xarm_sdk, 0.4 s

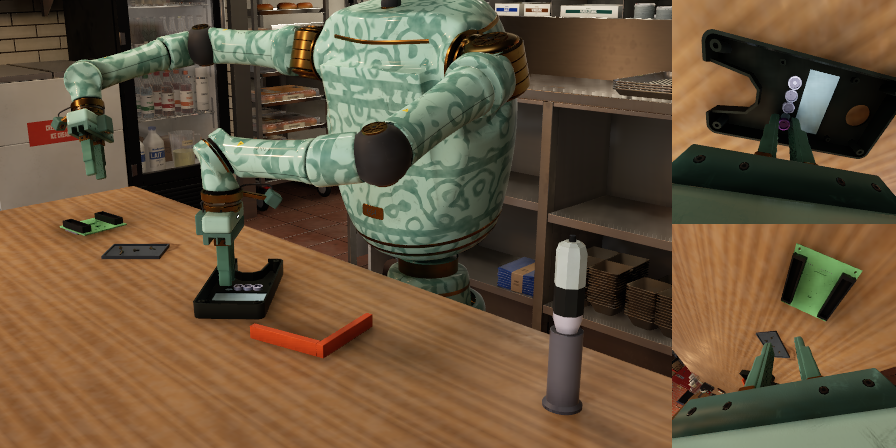R 508 -477 892, 17 45 -87, -73 -54 -42, 30. L 502 7 785, 0 0 -100, 71 71 0, 15. Base. Camera 1209 1150 1266, -61 -74 -28, -76 64 -2
right.set_servo_cartesian([507.8, -476.7, 891.7, -154.2, 13.8, -47.1])
right.set_gripper_position(230)
left.set_servo_cartesian([502.3, 6.9, 785.4, 179.9, 0.0, 135.0])
left.set_gripper_position(115)
base.move(0.0, 0.0, 0.0)

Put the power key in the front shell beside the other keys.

right.set_servo_cartesian([512.0, -505.6, 891.0, -161.1, 10.2, -47.9])
left.set_servo_cartesian([502.8, 6.3, 785.0, 180.0, 0.1, 135.0])
left.set_gripper_position(0)
base.move(-0.1, 0.0, 0.0)
